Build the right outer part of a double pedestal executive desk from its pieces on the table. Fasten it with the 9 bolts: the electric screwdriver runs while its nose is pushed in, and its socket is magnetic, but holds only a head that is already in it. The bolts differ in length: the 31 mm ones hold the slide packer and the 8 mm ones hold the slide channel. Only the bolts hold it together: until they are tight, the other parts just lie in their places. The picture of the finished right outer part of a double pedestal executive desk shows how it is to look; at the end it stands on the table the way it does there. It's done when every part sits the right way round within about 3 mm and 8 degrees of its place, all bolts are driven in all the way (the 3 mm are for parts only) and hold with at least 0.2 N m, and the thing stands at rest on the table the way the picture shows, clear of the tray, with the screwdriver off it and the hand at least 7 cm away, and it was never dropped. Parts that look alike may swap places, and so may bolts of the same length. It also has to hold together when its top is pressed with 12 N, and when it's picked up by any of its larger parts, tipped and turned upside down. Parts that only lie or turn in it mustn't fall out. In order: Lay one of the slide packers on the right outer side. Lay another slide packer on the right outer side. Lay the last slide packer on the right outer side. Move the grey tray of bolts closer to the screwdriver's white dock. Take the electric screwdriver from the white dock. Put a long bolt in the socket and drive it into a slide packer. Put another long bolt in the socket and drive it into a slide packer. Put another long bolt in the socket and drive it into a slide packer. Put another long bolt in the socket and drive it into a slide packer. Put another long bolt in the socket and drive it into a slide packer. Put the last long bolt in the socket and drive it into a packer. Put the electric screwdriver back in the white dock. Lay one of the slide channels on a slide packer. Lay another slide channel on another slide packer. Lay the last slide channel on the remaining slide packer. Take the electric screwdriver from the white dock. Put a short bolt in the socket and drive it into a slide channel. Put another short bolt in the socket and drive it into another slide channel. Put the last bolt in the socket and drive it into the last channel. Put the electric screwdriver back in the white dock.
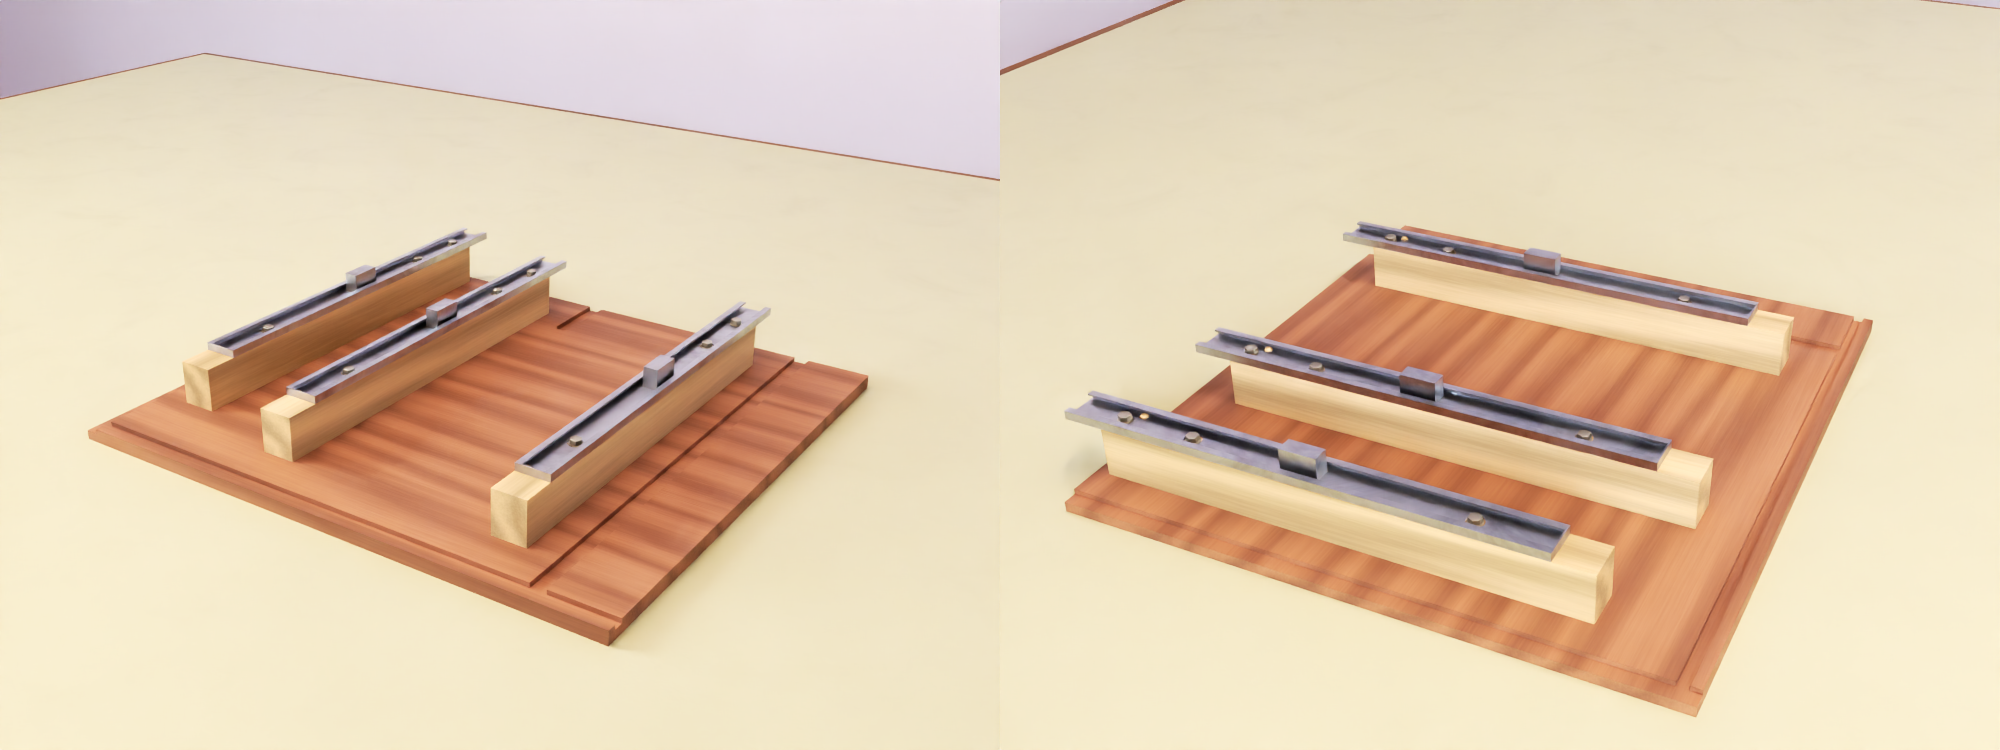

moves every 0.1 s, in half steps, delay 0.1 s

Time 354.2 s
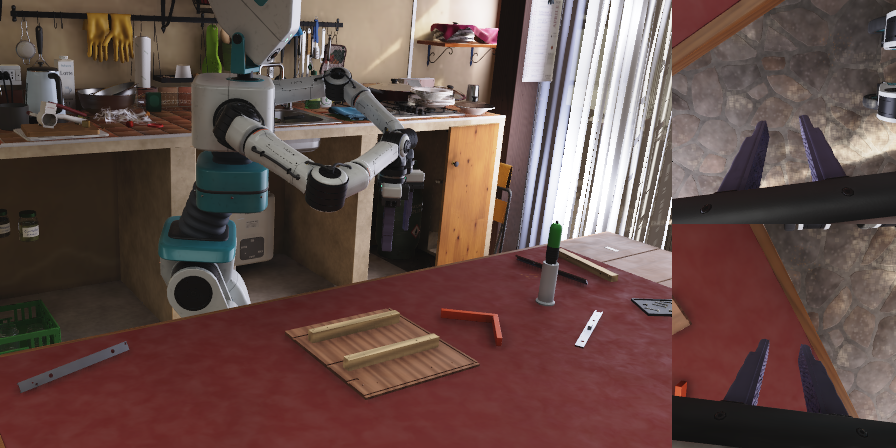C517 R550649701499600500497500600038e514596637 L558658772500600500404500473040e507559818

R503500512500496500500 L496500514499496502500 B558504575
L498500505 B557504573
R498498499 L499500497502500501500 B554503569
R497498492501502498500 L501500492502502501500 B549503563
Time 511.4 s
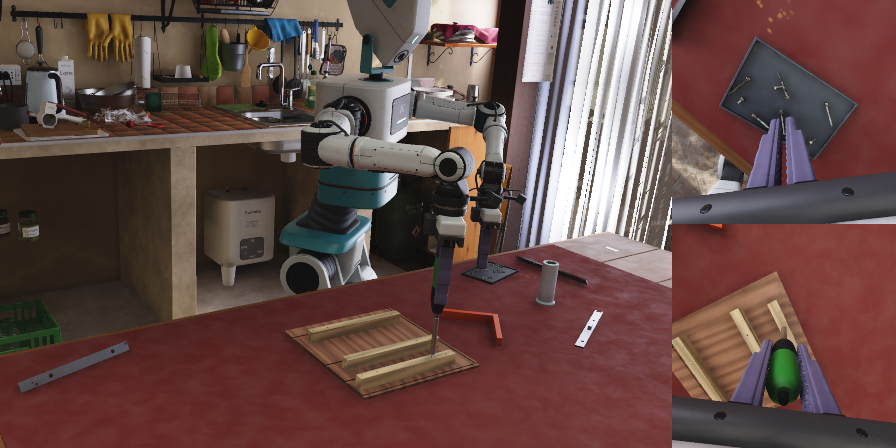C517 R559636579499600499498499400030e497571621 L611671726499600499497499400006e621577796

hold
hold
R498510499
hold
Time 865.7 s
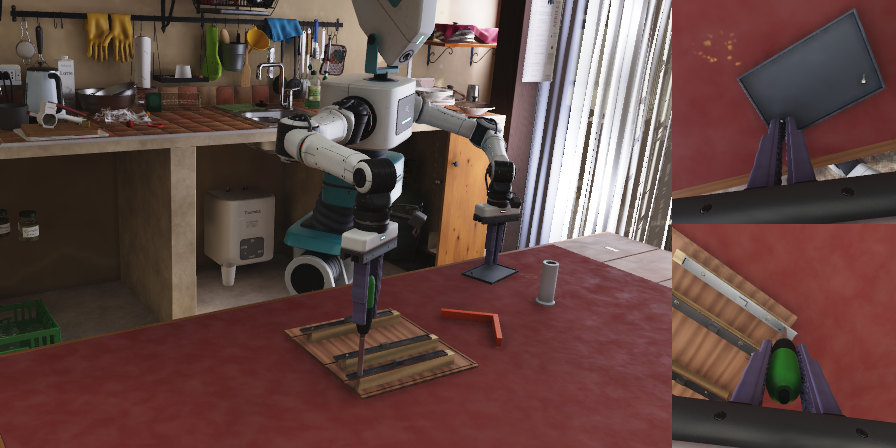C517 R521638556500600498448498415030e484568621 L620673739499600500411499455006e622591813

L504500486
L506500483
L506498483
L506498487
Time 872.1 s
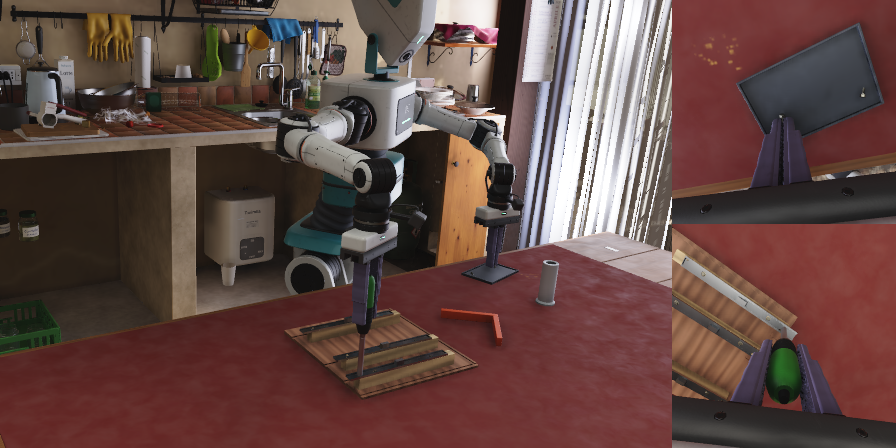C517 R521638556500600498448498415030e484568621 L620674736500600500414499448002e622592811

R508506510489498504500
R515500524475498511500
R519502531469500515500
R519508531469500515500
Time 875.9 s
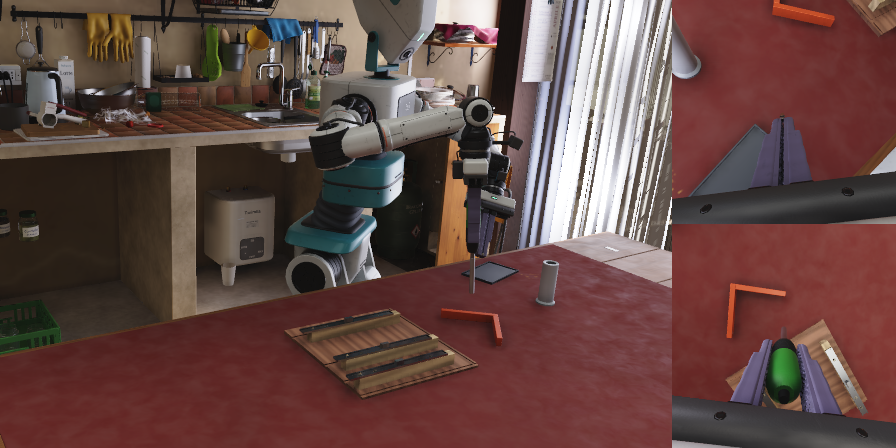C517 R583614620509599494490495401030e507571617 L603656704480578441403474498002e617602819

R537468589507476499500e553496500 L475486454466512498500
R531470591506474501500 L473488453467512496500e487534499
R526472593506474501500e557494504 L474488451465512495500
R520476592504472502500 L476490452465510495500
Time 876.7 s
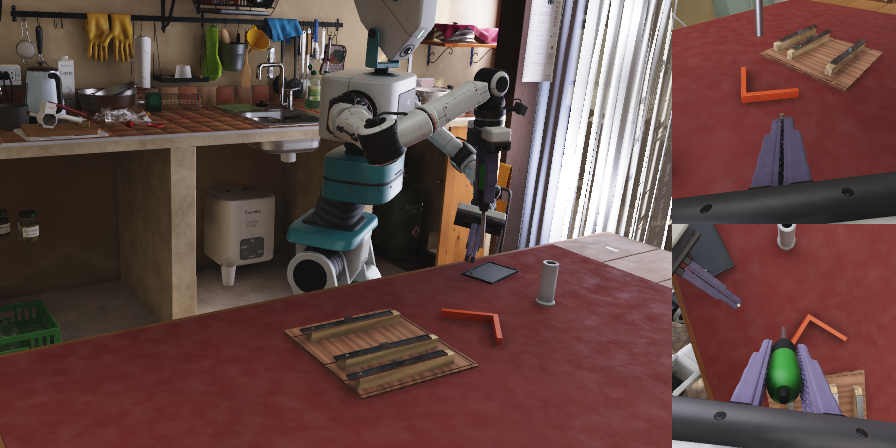C517 R592604661507600503532501405030e531564620 L592652683471542414404488526002e608618816

R484496565498476505500e531468514 L482486463470506493500
R483502547498482505500e520474509 L483492470476504494500
R487506529497488503500 L489496480483502494500
R493508515499494502500 L496498489
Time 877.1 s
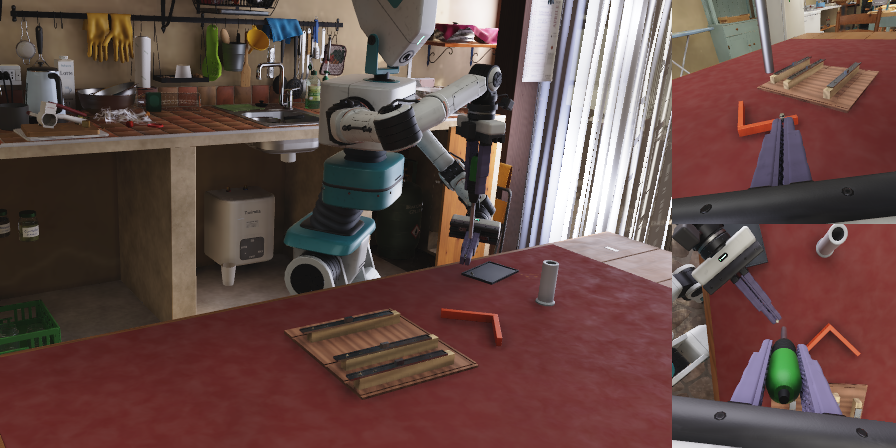C517 R588604674502600501547500412030e537559622 L588650675469525408405498531002e599628812

R498506505 L498498495496500498500
hold
hold
hold
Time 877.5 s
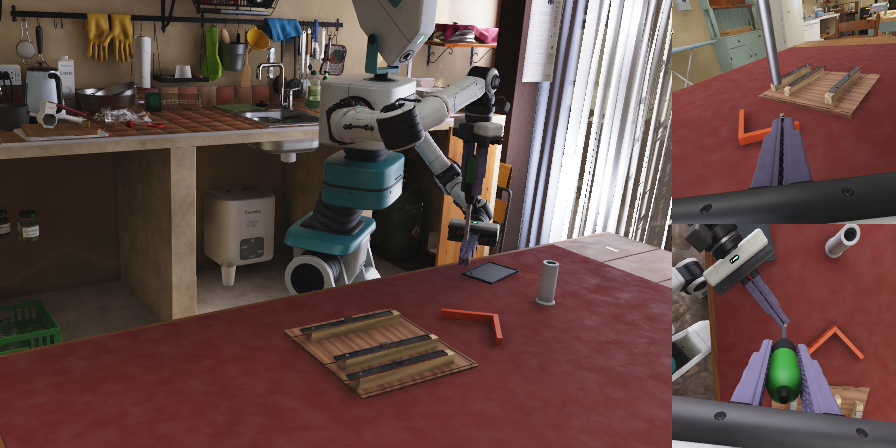C517 R588605675502600501548500412030e537559622 L587649674470522407405500531002e598629811

hold
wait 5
R500502500
R501512498
R499524497
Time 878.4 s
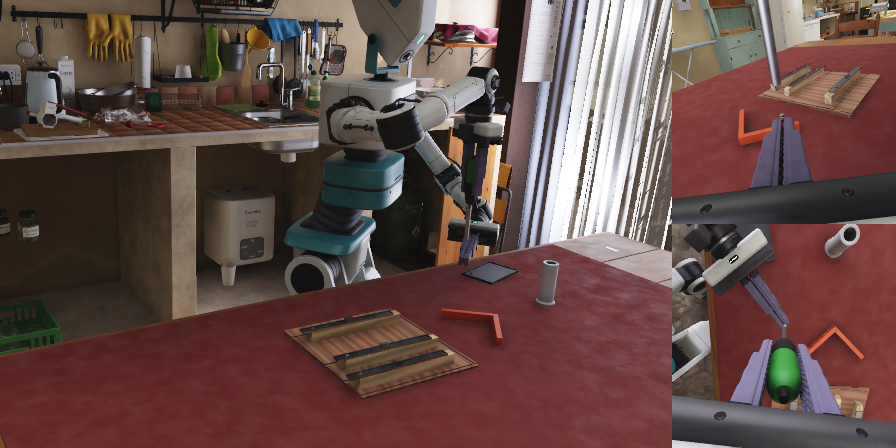C517 R588607675502600501548500412030e537560622 L587649674469522407405500531002e598629811

R498528499
R500528500
R500524500
R500520500
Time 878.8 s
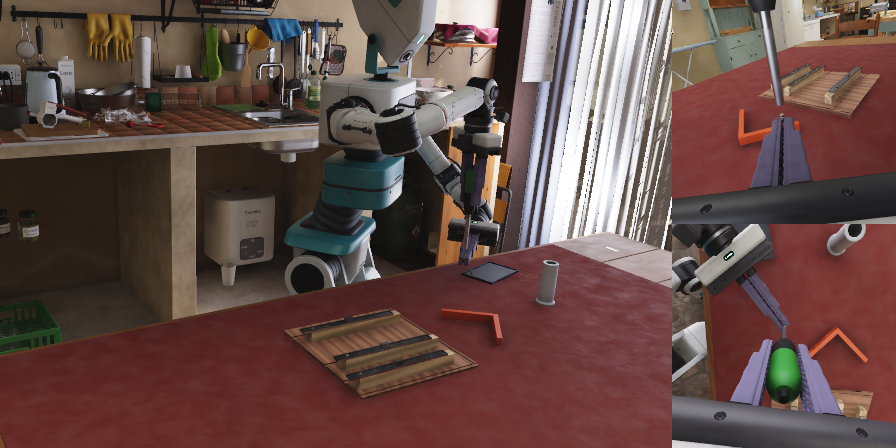C517 R588613675502600501548500412030e536563622 L587649674469523407405500531002e598629811

R501514503
R501510503
R500508500
R500508500
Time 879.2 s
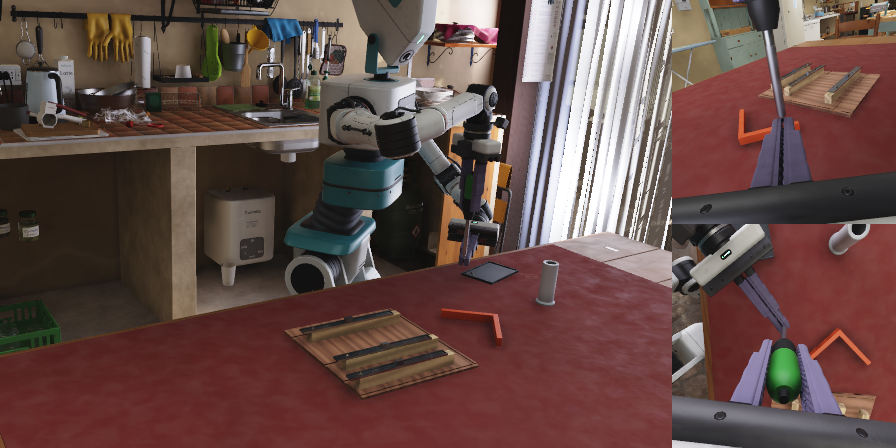C517 R588616675502600501548500412030e536564621 L587650674470523408405500531002e599629811

R500508500 L500496500
R500510500
R501512498
R499512497
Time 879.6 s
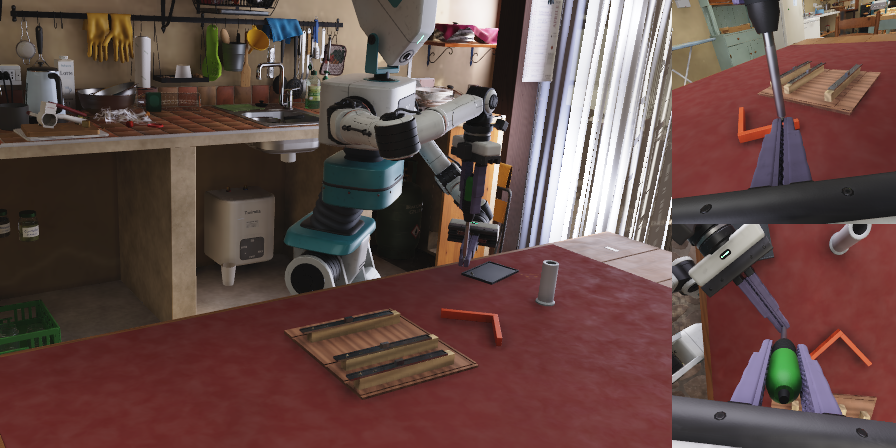C517 R588617675502600501548500412030e536564621 L588650674470524408405500531002e599629811

R498514499
R497514503 L501492498495500502500
R498512504 L499490497488500503500
L496490498481500507500
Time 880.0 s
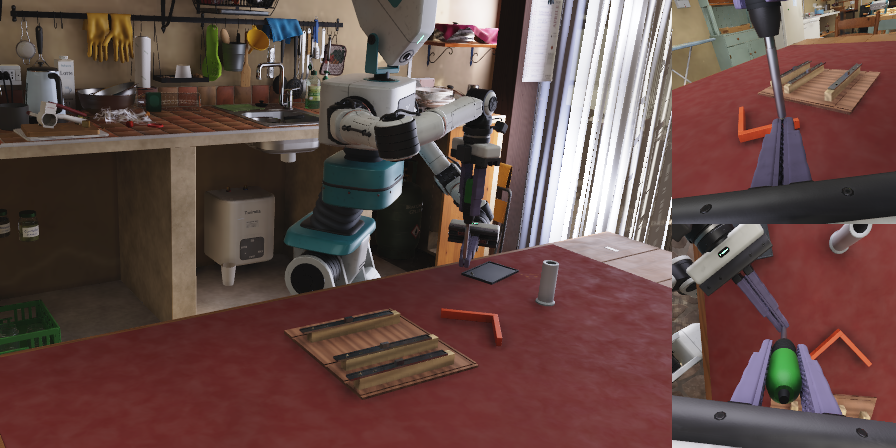C517 R588618675502600501548500412030e535565621 L588650674469521407405500532002e597630811

L496494498480500506500
R500506500501500498500 L499494497480500506500
R500500500
R500494500 L496494498495498502500
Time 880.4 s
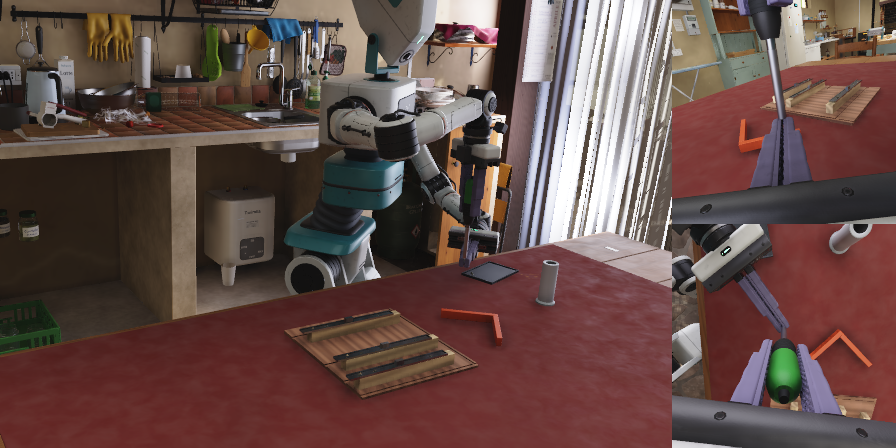C517 R588618675502600501548500412030e535565621 L588650674468509406405500532002e587637810

R500496500
R499500502
hold
hold
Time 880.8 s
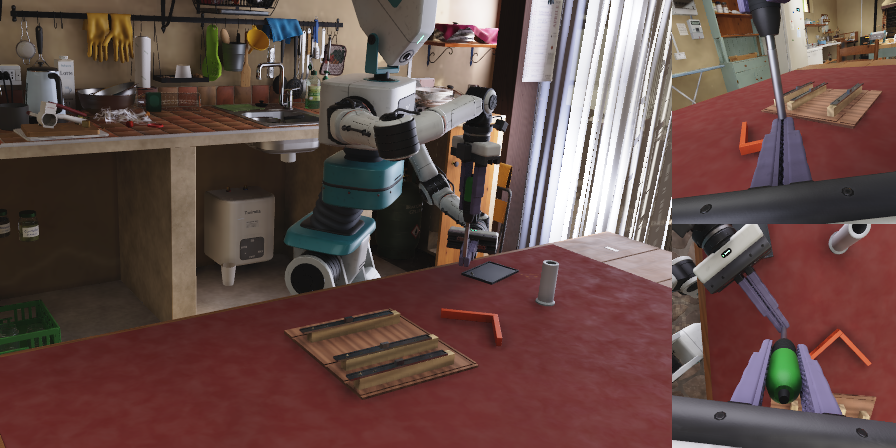C517 R588617675502600501548500412030e535564621 L587650674469508405405500531002e587637810

hold
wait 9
L500498500500502500518
hold
L498500499
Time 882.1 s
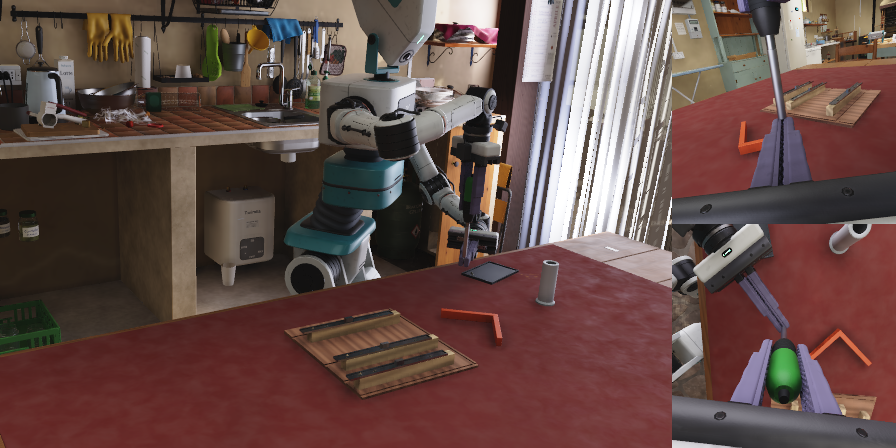C517 R588617675502600501548500412030e535564621 L587650674468509406405500532006e587637810

hold
L500504504
R500496500 L503504512
L507506523501500498500
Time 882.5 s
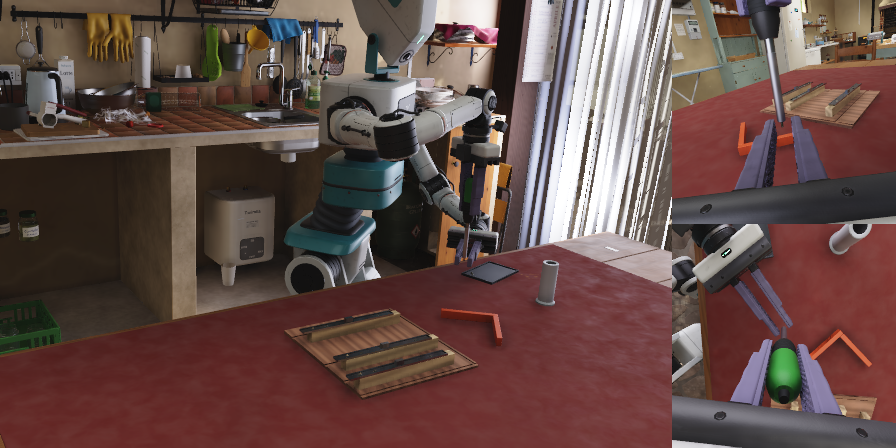C517 R588617675502600501548500412030e535565621 L587650675468508405405500532020e587637810

R499494497 L509508528501500494500
R498494495 L509510528502500490492
R497494488500504500500 L508508526504502482500
R493496481500506500500 L509508524504504476500
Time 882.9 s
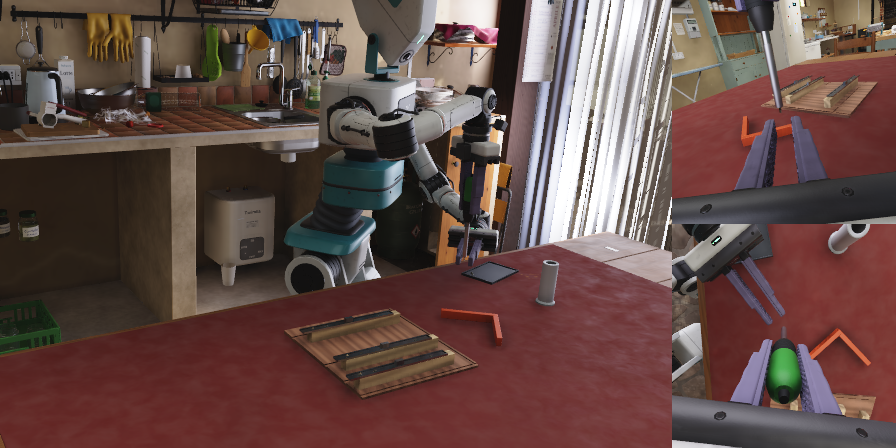C517 R588616674503600501547500412030e534564621 L589651681469513406406508532012e588636816

R488498473500508500500 L507508519507506470500
R483498466499510502500 L505508513507506466500
R481498454499514502500 L506506511507506466500
R478500446500516500500 L505506513509508467500
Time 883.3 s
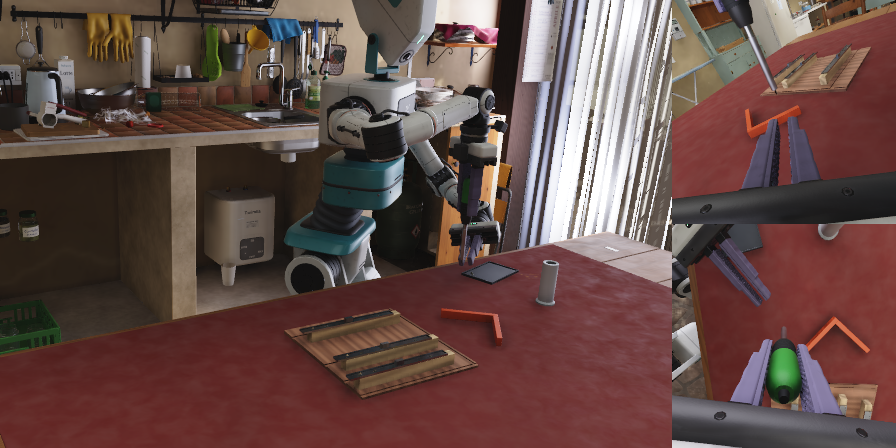C517 R584616666502600501540500408030e526565619 L591653684470525408412529537012e595631820

R476502441500518500500 L505506513509510467500
R474500440500518500500 L505506513509510467500
R474498442500518500500 L506506511508510468500
R474500442498520499500 L506508511508512468500
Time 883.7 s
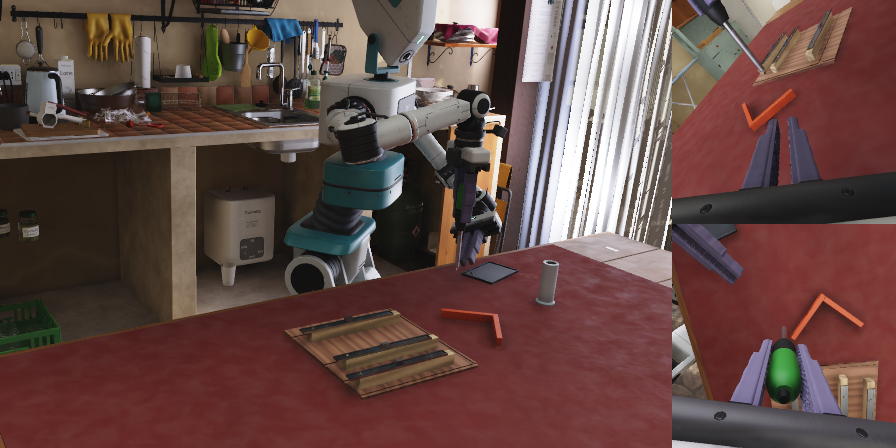C517 R579617653502600501527501404030e513567617 L592655687471538412424547545012e602625821

R472502441497520501500 L505506513509514467500
R469502442499518502500 L504504515509514467500
R467502443500520500500 L505504513508516468500
R465504442500520500500 L505506513509516471500
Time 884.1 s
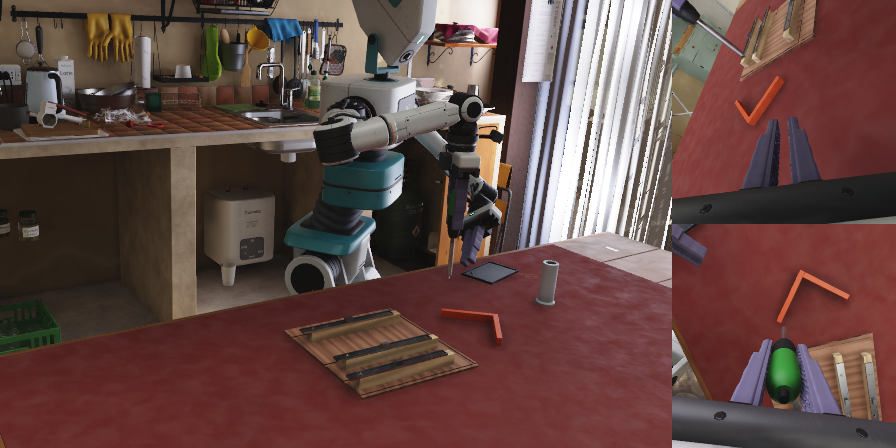C517 R572618640502600500512500401030e501568617 L594656690473550418444561556012e607619821

R467502443499520502500 L505506513509516471500
R468502444499520502500 L505506513510518469500
R468502446500520500500 L504506515510520469500
R466502445500520500500 L504506515511520472500
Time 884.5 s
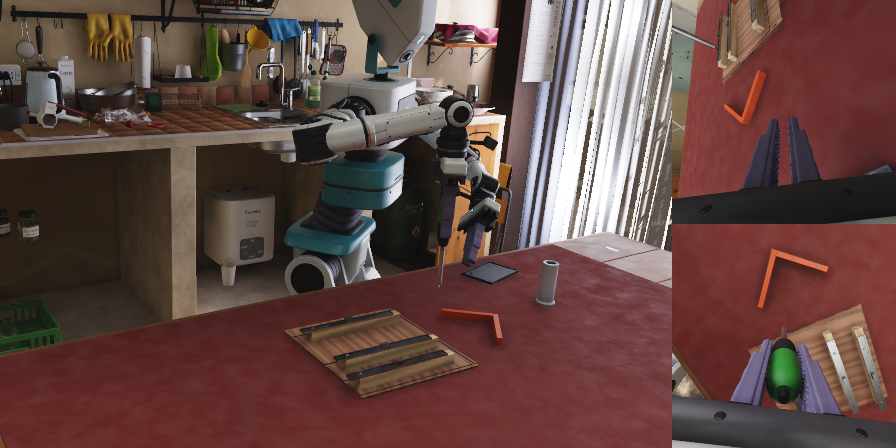C517 R565618627502600501496501400030e491569619 L595657693475562425467567566012e611614819

R466502445498520499500 L506506516510520474500
R465502447498520499500 L504506515510520474500
R463500446499520502500 L505504513510522474500
R461500445499522502500e474508510 L505504513510522474500
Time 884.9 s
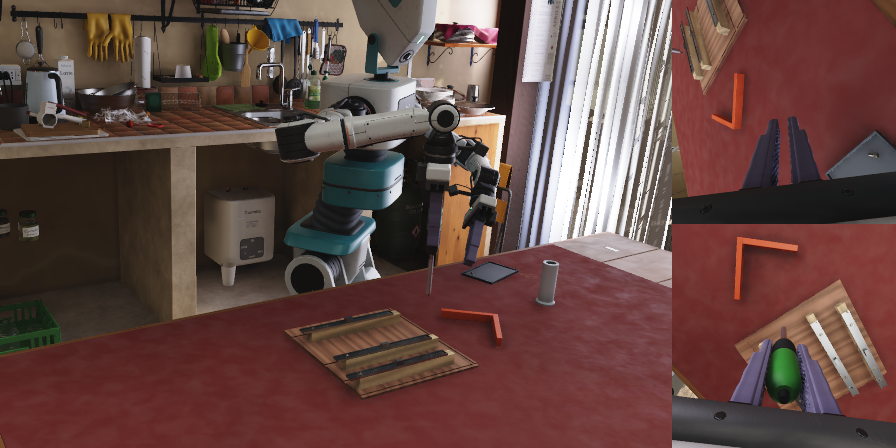C517 R557619615502600500481500402030e483569622 L596658697478572434492566575012e615609816

R460500447500522500500 L506506516512522474500e518468484
R460500449500520500500e473506512 L504504515511524476500
R459502451499522502500 L507502514511526476500
R458504452499522502500 L506506516513526477500
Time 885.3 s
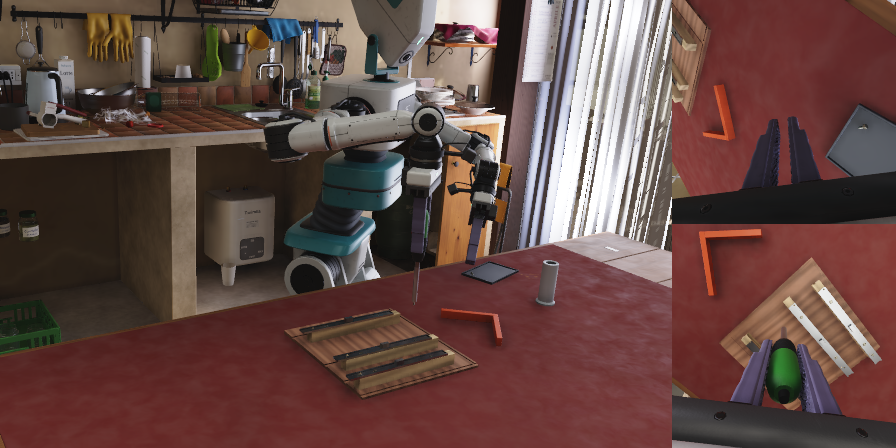C517 R548620603501600500465501406030e477570624 L598660700482581444519559579012e619603813

R456502452498522499500 L507502514512526479500
R453504453498522499500 L503506517512526479500
R453504453500522500500e482506510 L503504517512526479500
R453504453499522502500 L506504516511526481500e507470479
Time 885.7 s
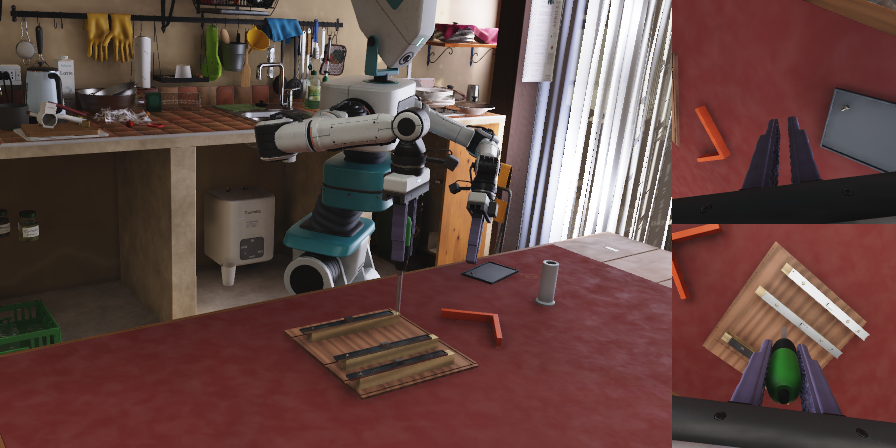C517 R538621592502600500449501414030e472570627 L599660703486588455543547577012e621598808

R454502455499522502500e485506509 L506504516513528482500
R454502457498522499500 L507502514513528482500
R452504456498522499500 L505506518514528484500
R451500458500522500500 L506502516514530484500
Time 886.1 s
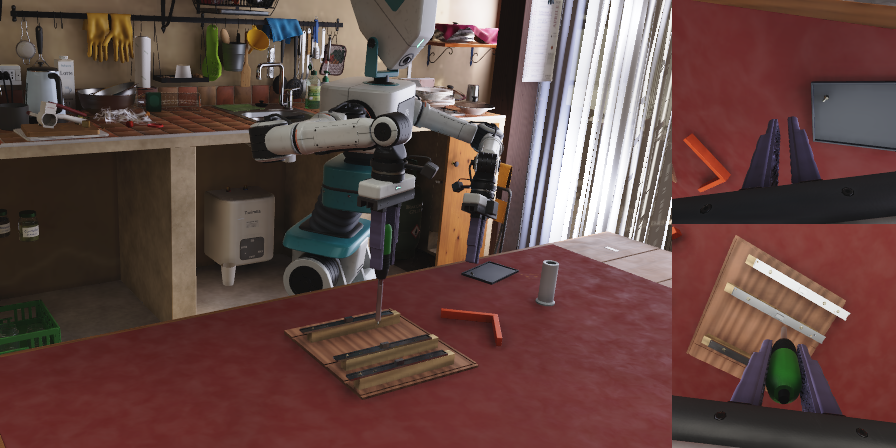C517 R527622582502600499435500424030e469571629 L601661707490594466565532569012e623593803

R453504463499520502500 L505504518516530485500
R459508468499518502500 L506502516515530487500
R468512474500516500500 L508502517514530489500
R475516482498512499500e494508504 L506502516514530489500
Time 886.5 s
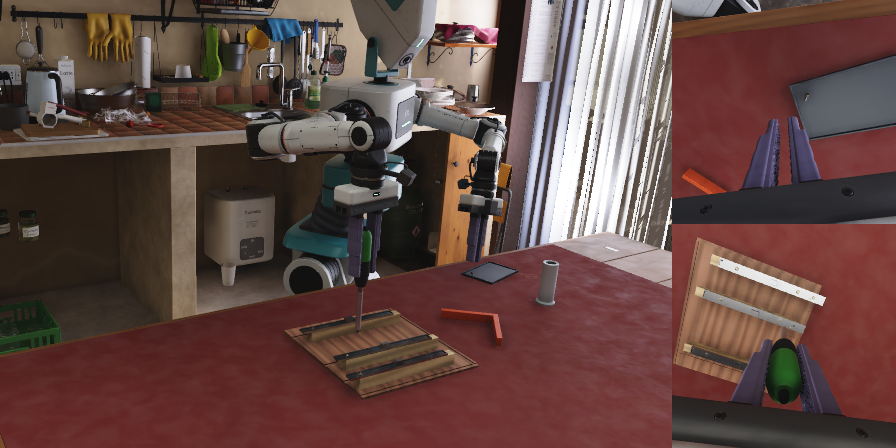C517 R518624575501600499425500434030e468570630 L602662710493598479582518555012e623588798

R482518487497508501500 L506502516514530489500e497476472
R487520490499506502500e497504501 L506502516516530490500
R494520495 L509504515516530490500
R498520499 L504510515515528491500
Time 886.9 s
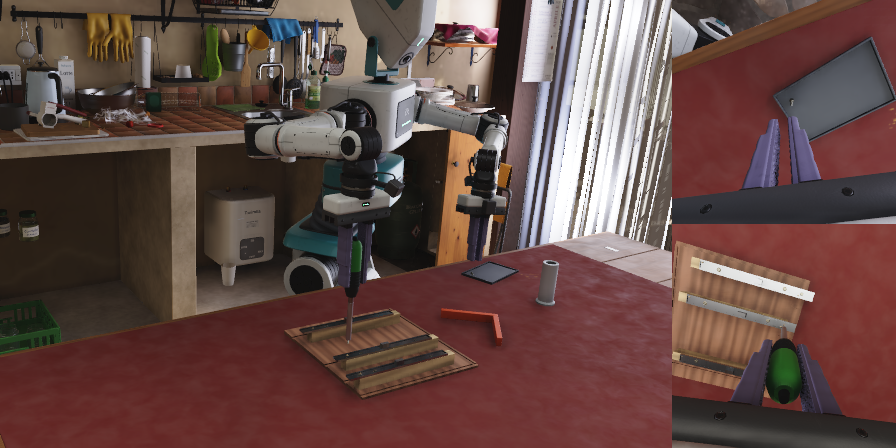C517 R515629573501600499422500437030e467571630 L603663714498600492593505535012e623585792

R500514500 L504510511511522494500
R499514502 L504520511510518498500
R502510501501500498500 L502524505505512498500
R502506501 L500526504
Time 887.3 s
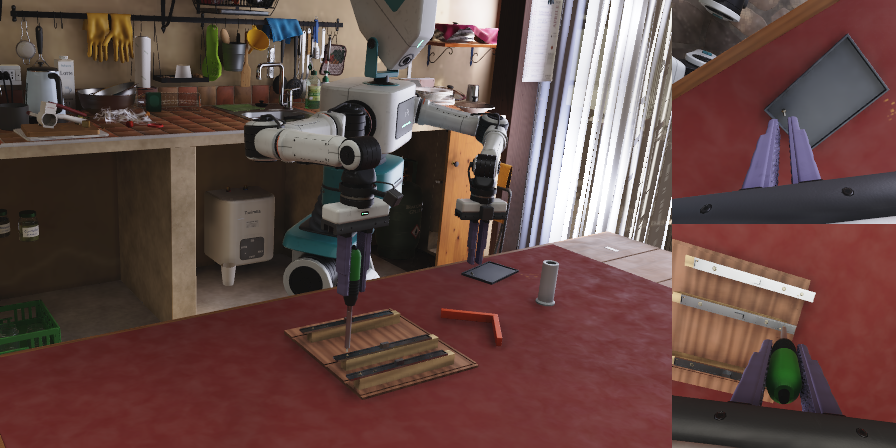C517 R515632573501600499422500437030e466571630 L604666716500600499598500522012e622585788

R500504500 L500520504501502498500
R500504500 L502514501
L501510498
R500500500 L500508500
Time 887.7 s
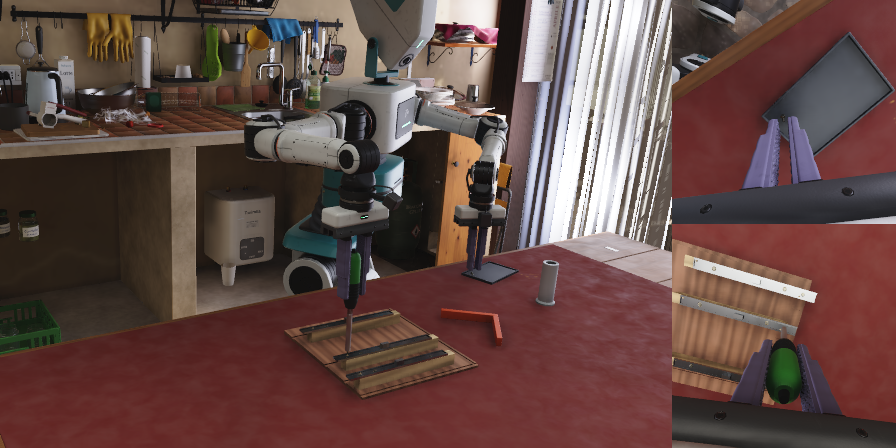C517 R515633573501600499422500437030e466571630 L604670716501600500598499521012e621587788

hold
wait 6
R500500500
hold
R499500502
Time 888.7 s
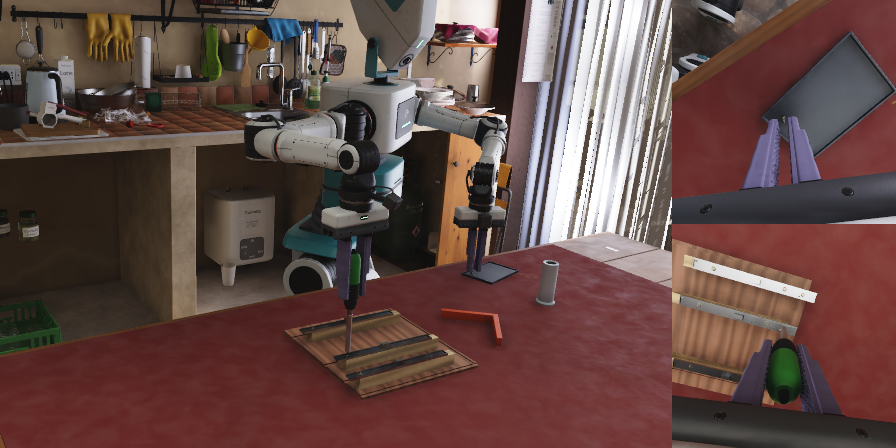C517 R515634573501600499422500437030e466571630 L604670716501600499598499521012e621587788

R499502502
hold
R500502500
hold
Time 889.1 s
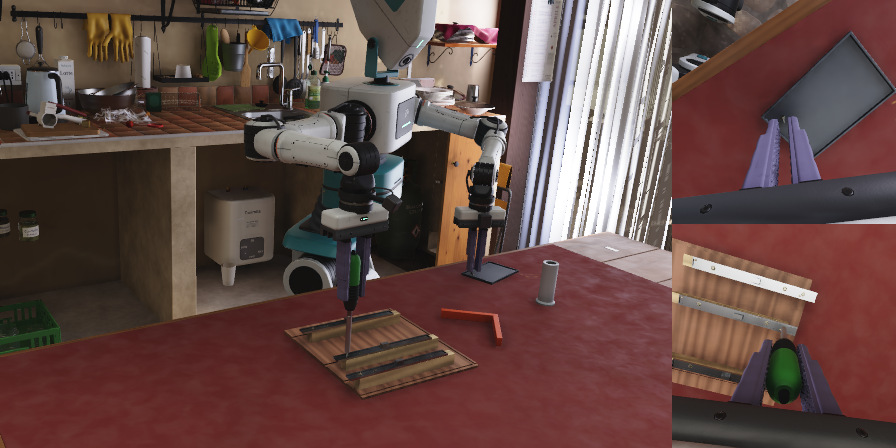C517 R515634573501600499422500437030e466571630 L604670716501600499598499521012e621587788

R500502500
hold
R499500502
R500500500
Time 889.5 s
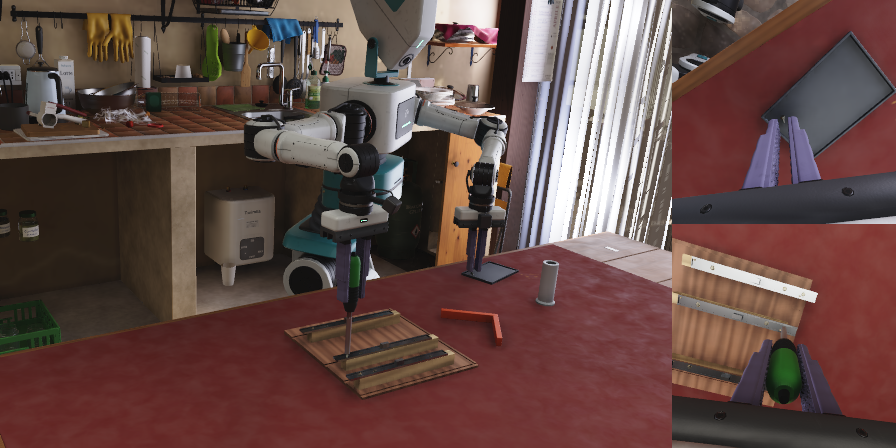C517 R515635573501600499422500437030e466571631 L604670716501600499598499521012e621587788

R500502500
R500502500
hold
hold
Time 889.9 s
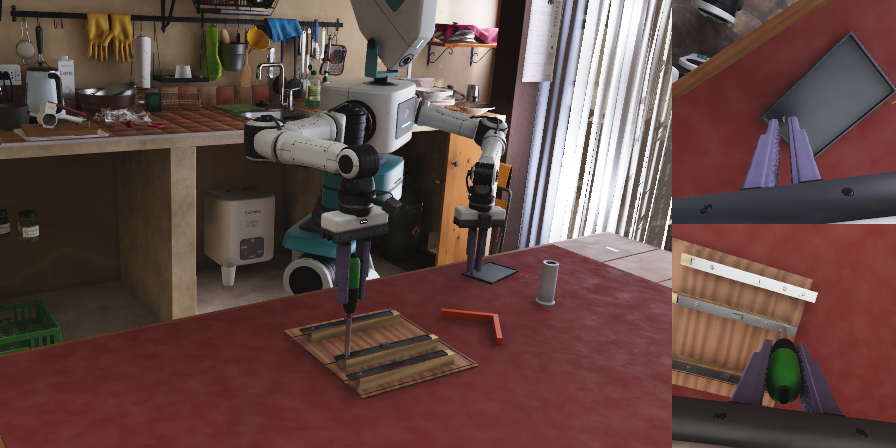C517 R515636573501600499422500437030e466571631 L604670716501600499598499521012e621587788

hold
hold
hold
R500504500
